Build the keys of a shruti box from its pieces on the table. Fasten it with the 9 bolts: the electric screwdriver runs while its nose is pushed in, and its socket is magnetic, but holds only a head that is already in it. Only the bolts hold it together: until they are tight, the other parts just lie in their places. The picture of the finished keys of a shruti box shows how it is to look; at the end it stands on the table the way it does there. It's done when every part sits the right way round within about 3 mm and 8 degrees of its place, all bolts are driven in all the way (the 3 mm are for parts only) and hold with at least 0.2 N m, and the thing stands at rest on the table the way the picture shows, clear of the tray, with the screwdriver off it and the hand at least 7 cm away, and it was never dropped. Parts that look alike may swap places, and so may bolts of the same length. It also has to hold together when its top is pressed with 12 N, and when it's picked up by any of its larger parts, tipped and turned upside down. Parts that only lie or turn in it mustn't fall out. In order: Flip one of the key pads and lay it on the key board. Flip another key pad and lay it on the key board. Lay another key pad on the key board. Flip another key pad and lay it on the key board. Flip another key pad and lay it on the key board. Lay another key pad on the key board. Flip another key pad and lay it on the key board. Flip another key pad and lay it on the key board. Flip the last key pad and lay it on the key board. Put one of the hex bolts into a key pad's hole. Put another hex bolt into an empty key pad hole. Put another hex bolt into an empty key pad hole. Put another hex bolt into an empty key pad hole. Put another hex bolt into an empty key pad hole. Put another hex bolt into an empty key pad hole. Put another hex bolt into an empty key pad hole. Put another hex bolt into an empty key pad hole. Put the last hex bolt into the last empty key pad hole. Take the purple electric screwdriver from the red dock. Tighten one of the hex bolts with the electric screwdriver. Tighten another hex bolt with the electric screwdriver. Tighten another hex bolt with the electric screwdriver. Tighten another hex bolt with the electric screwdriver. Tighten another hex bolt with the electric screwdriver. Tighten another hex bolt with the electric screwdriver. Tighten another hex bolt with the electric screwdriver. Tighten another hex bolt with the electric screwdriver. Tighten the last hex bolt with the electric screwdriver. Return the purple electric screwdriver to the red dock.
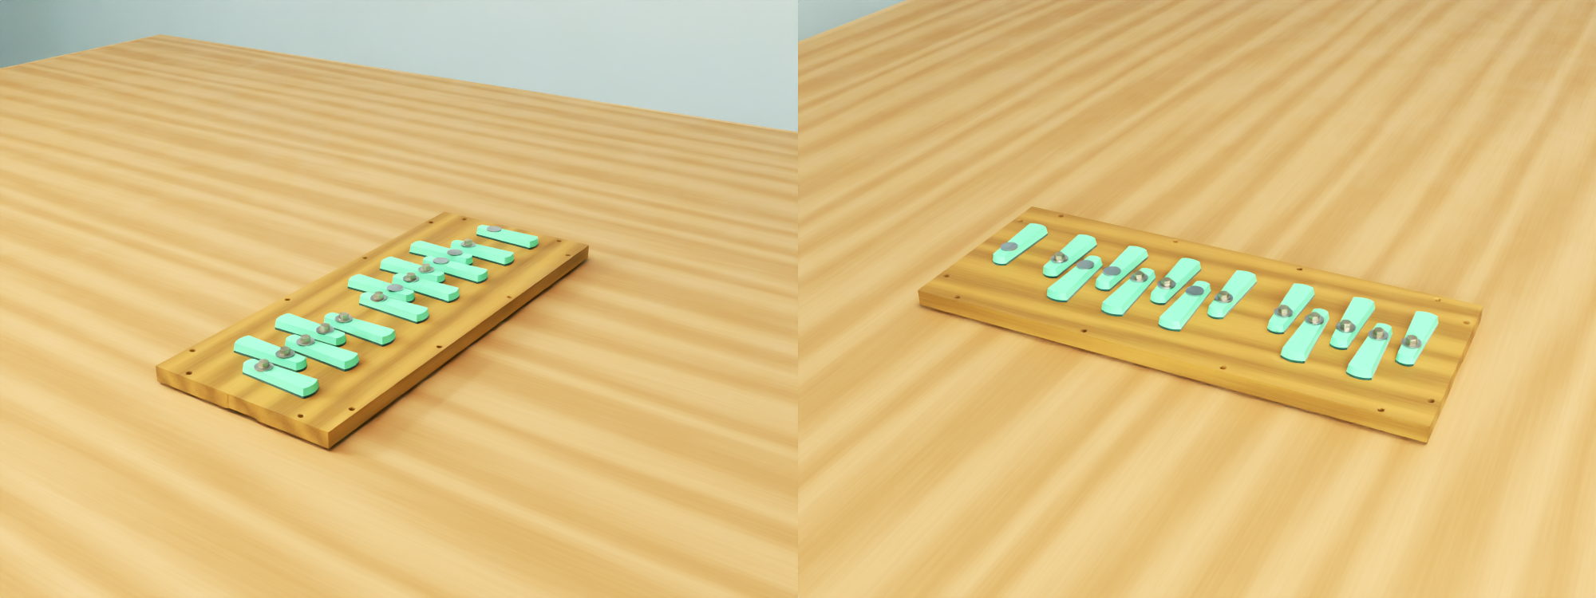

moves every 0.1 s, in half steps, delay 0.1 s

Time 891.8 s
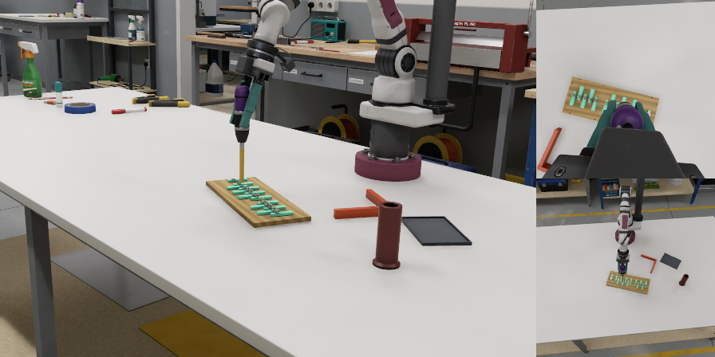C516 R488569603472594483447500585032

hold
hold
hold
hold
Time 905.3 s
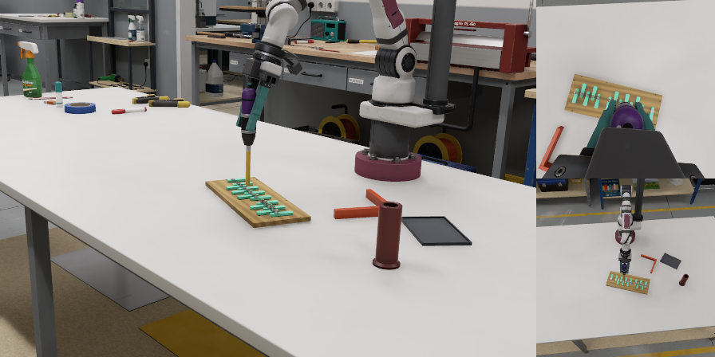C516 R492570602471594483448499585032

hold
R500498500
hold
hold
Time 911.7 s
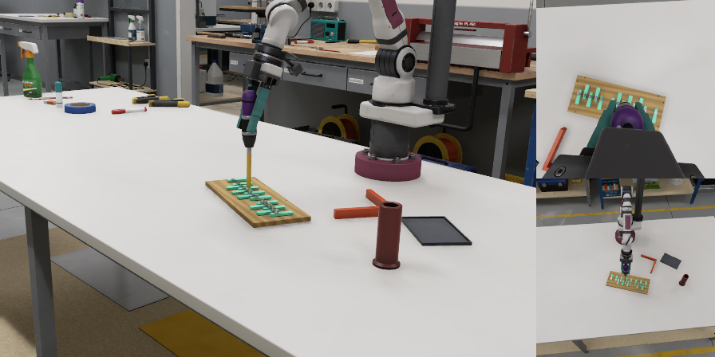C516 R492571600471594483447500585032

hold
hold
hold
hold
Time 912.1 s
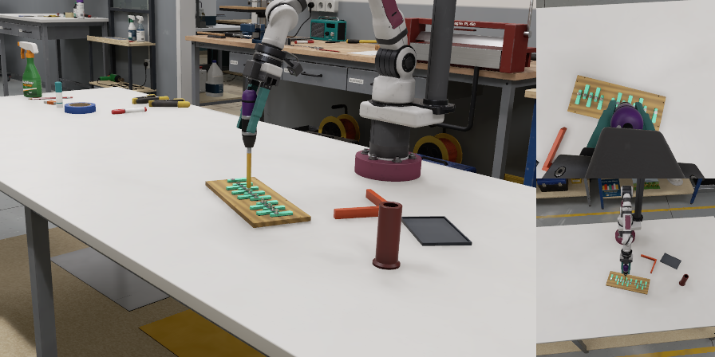C516 R492571600471594483447500585032

R502500501
hold
R500502500
R500502500
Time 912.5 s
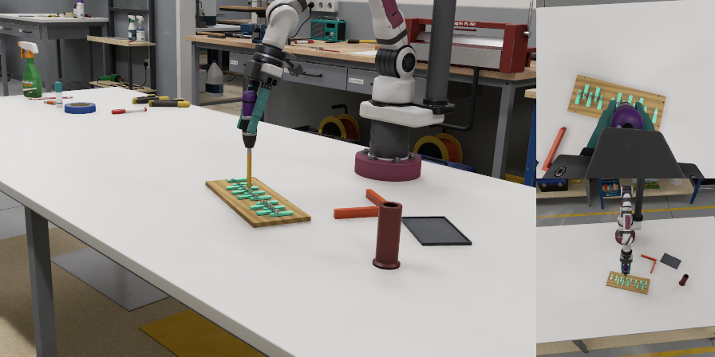C516 R492571600471594483447500585032

hold
R503502500
hold
R501504498
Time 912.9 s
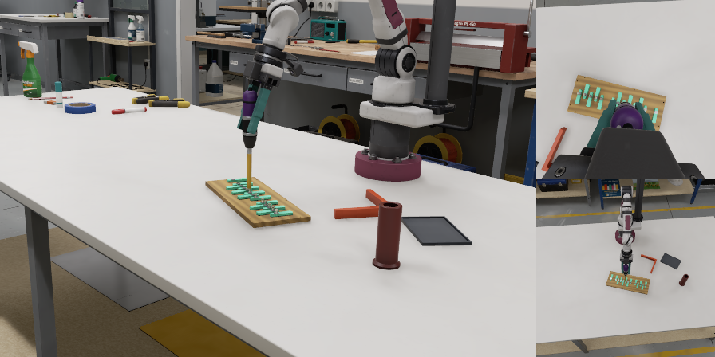C516 R492571600471594483447500585032

R501504498
hold
hold
R502504501
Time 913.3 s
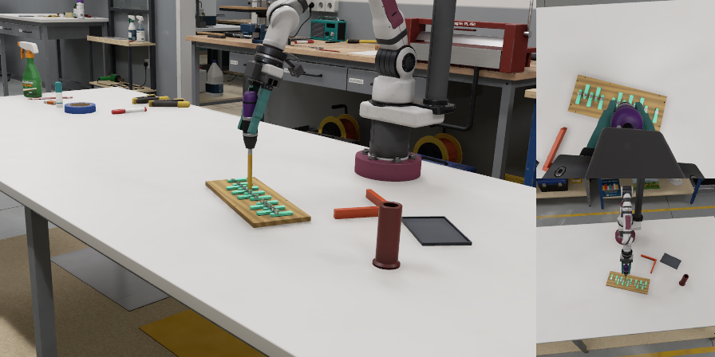C516 R493571600471594483447500585032

hold
hold
hold
hold
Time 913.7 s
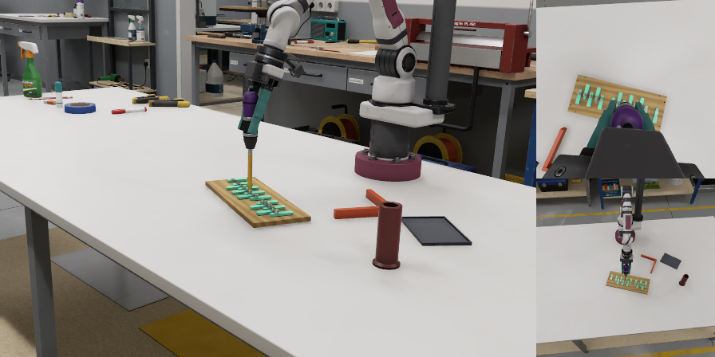C516 R493571600471594482447500585032

hold
hold
hold
hold
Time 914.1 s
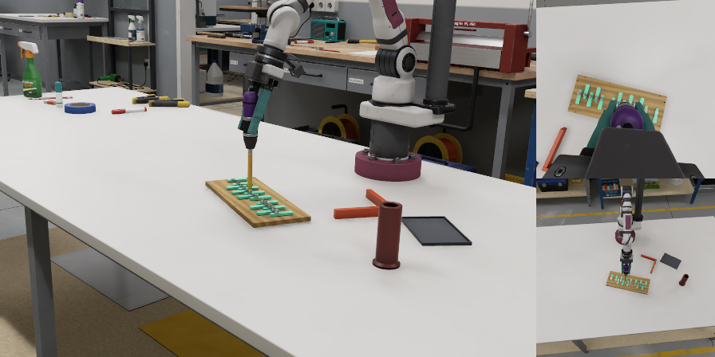C516 R493571600471594482447500585032

hold
hold
hold
hold
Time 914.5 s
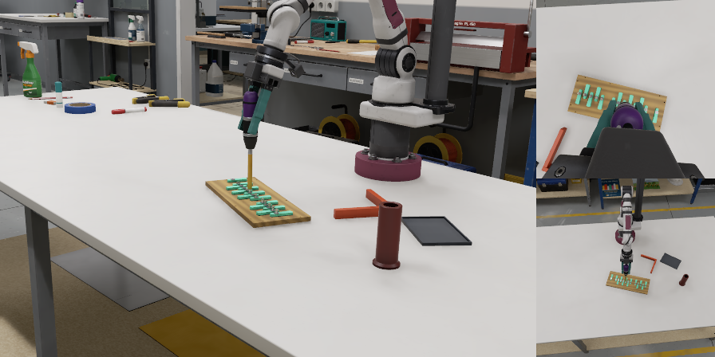C516 R493571600471594482447500585032

hold
hold
hold
hold
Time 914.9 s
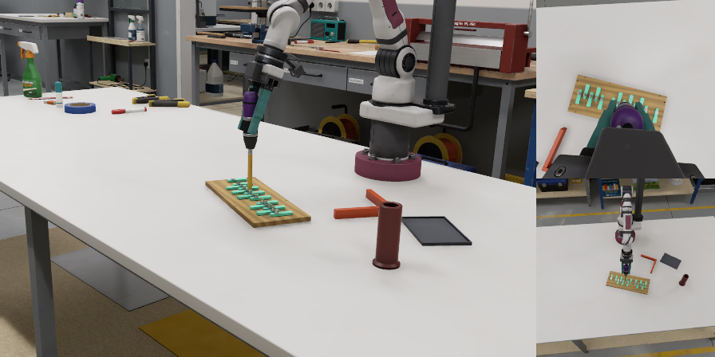C516 R493571600471594482447500585032

hold
R500498500
R500490500
R501486496
R504486491
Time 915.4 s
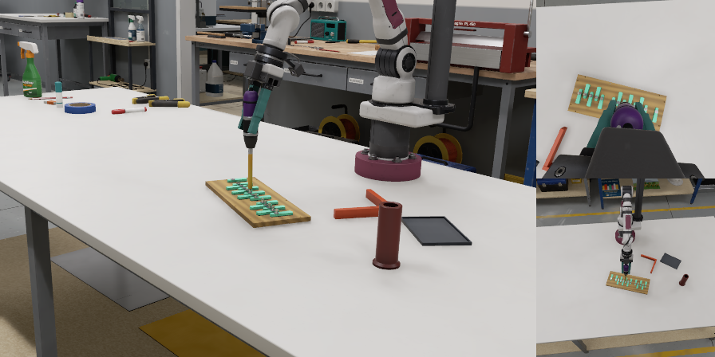C516 R493571600471594483447500585032

R507490488
R507496488
R504498491
R502500494
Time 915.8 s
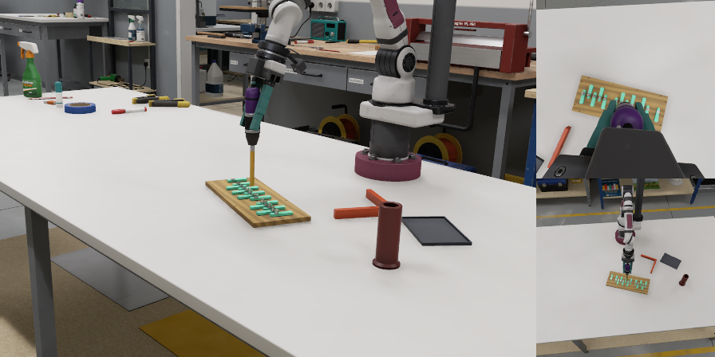C516 R494569597471594483447499585032

hold
R501498498
hold
hold
hold
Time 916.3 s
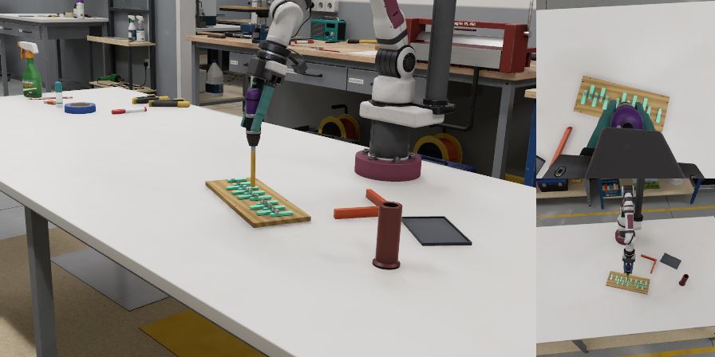C516 R494569597471594483447500585032

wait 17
R496504505
R494508511
R495506514
R496502512
R497500508
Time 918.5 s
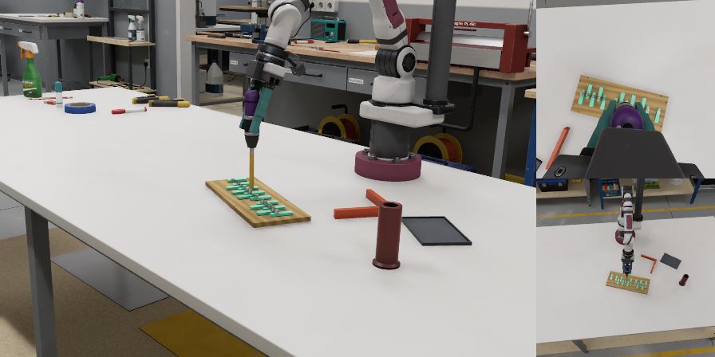C516 R493570598471594483447500585032

R498500503
R499500502
hold
hold
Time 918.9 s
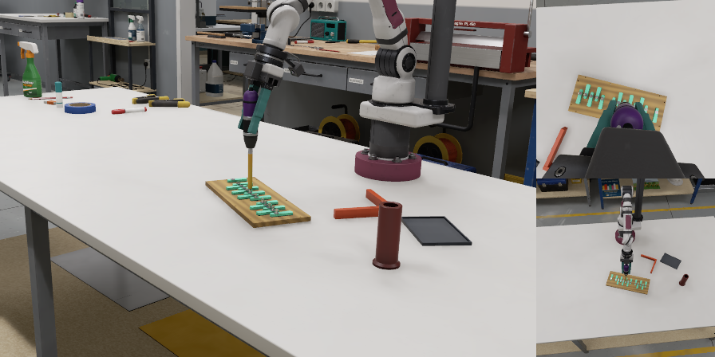C516 R493571599471594483447500585032

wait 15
R502500501
hold
R500500500
R500500500
hold
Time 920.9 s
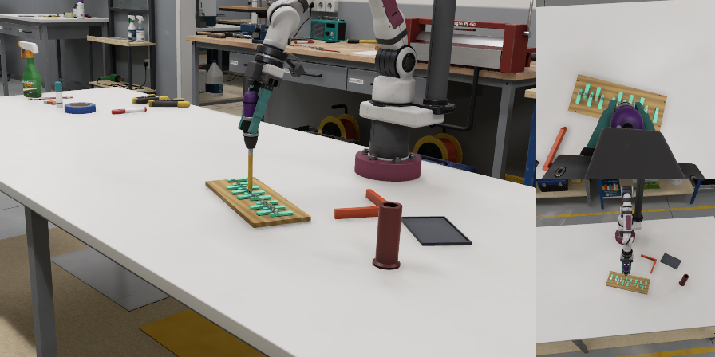C516 R493571600471594483447500585032

R500502500
hold
hold
hold
hold
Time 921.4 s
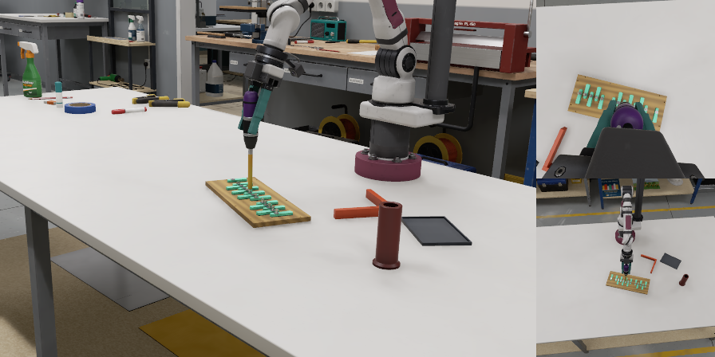C516 R493571600471594483447499585032

hold
hold
hold
hold
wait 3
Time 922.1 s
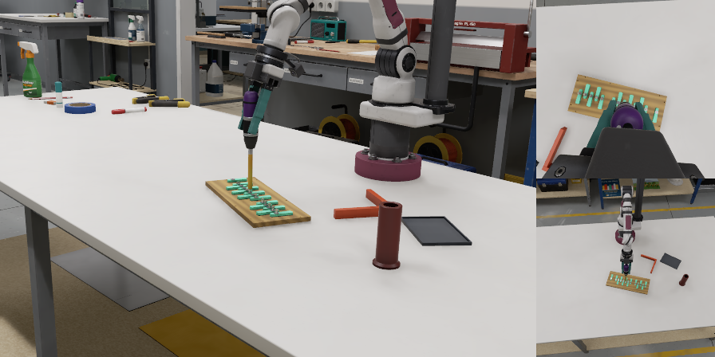C516 R493571600471594483447499585032

hold
hold
hold
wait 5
R501498498
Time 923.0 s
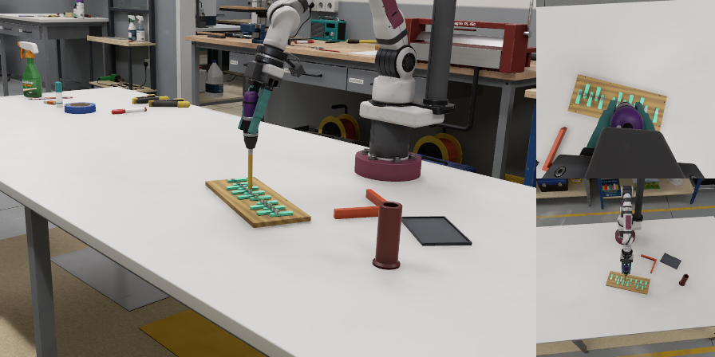C516 R493571600471594483447499585032

R501490498
R497484498
R490486497
R485492496
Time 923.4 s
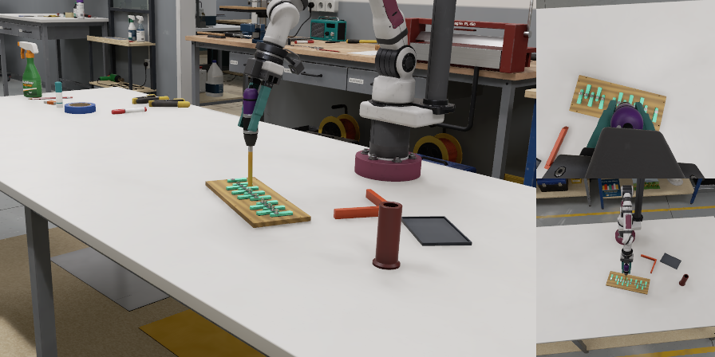C516 R493569599472594483447500585032

R485496496
R490498497
R494498498
hold
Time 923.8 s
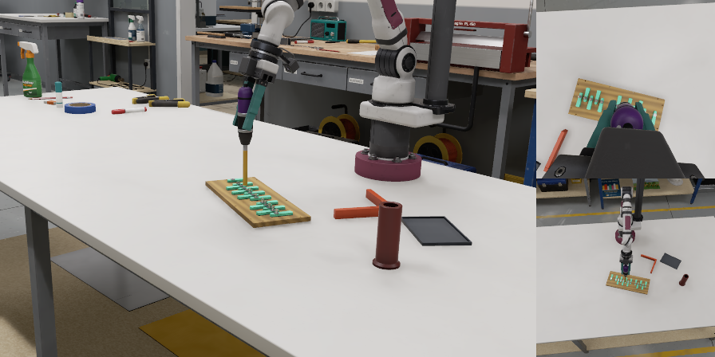C516 R490569598472594483447500585032

hold
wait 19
R500500500
R502504504
R504506505
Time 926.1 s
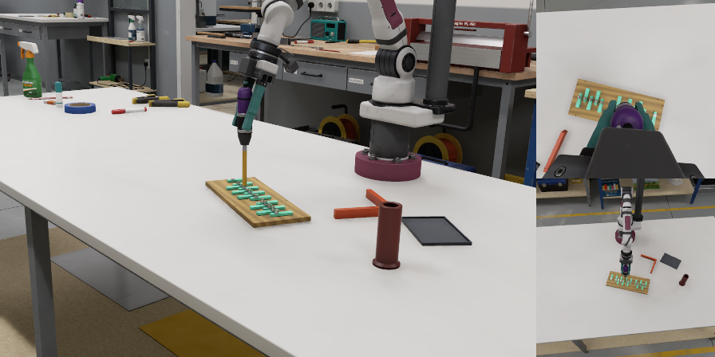C516 R490569598471594483447500585032

R504504505
R505502504
R505500504
hold
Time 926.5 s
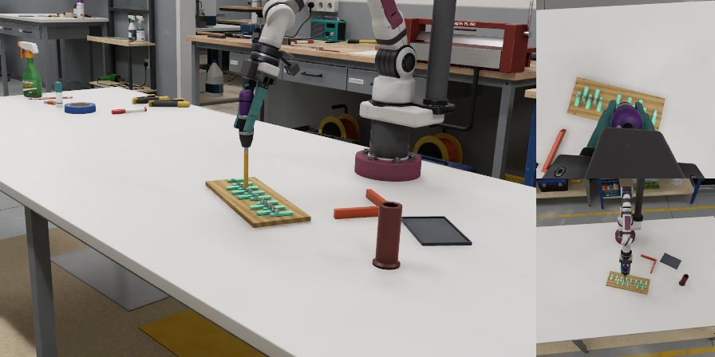C516 R491570599471594483447500585032

hold
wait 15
R498500499
R498502499
R500502500
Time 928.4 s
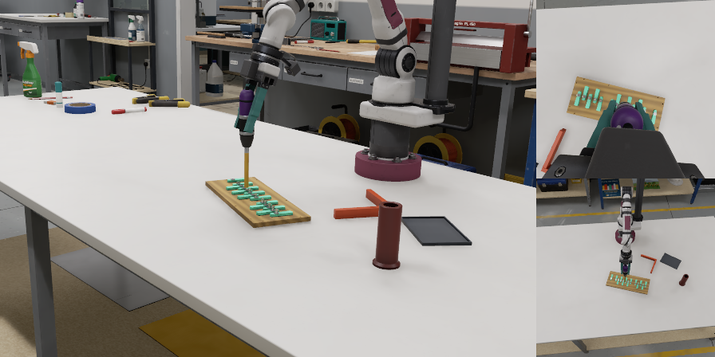C516 R491571600471594483447500585032

R502502501
R503500502
R504500501
R506498499
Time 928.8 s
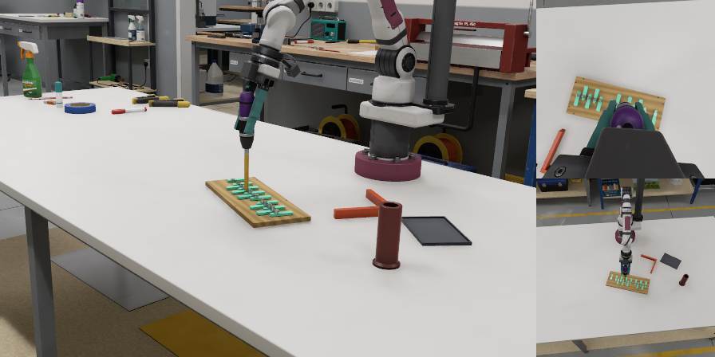C516 R491571600471594483447500585032

R507498500
R508500499
R510502497
hold
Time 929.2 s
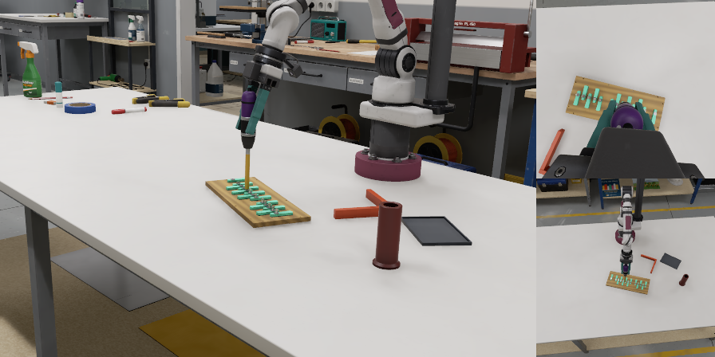C516 R492571600470594483447498585032

R507500498
hold
hold
R504500498
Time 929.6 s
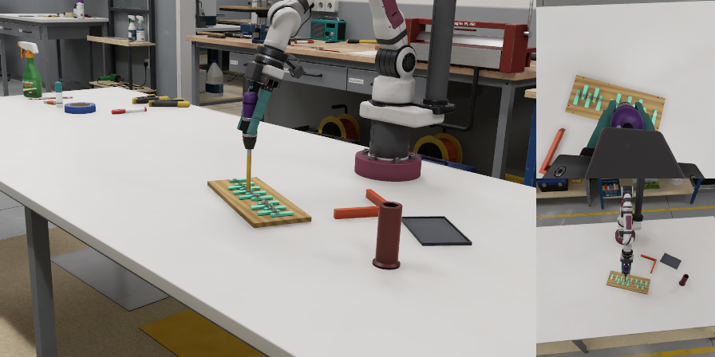C516 R492571600470594483447498585032

hold
hold
hold
hold
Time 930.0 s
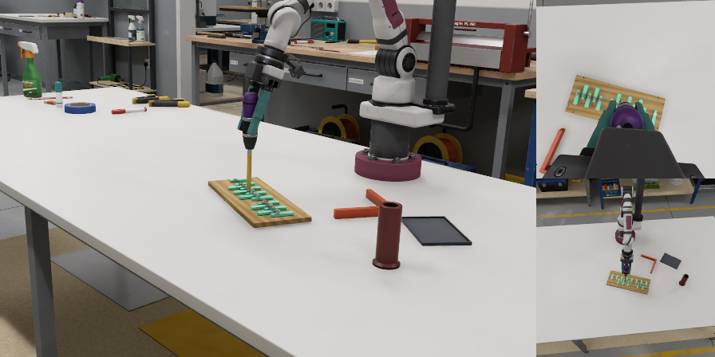C516 R493572599470594483447498585032

hold
hold
hold
hold
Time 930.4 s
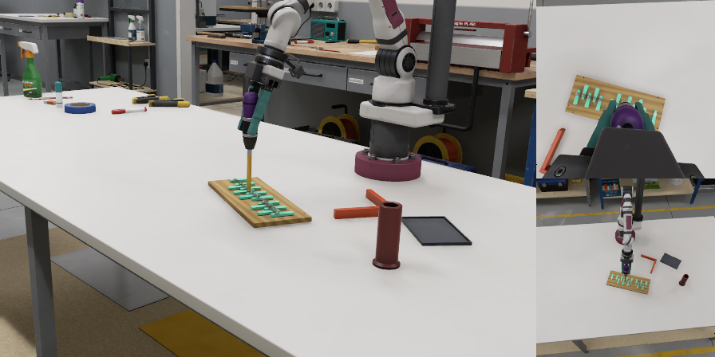C516 R493572599470594483447498585032

hold
hold
hold
hold
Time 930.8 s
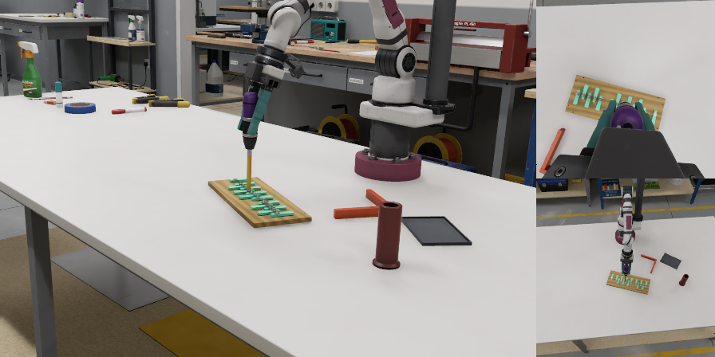C516 R493572599470594483447498585032

hold
hold
hold
R501498498
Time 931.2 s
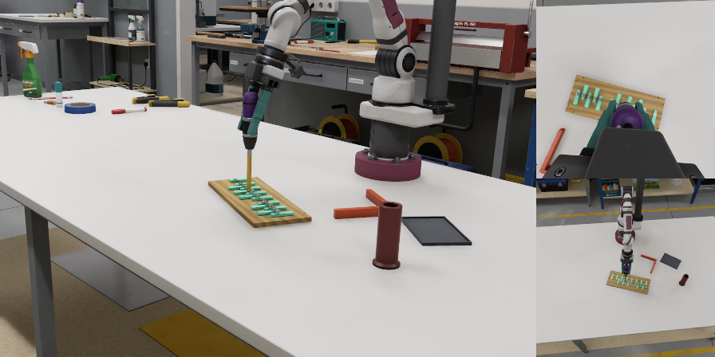C516 R493572599470594483447498585032

R497498500
R494498501
R502498501
R507498500
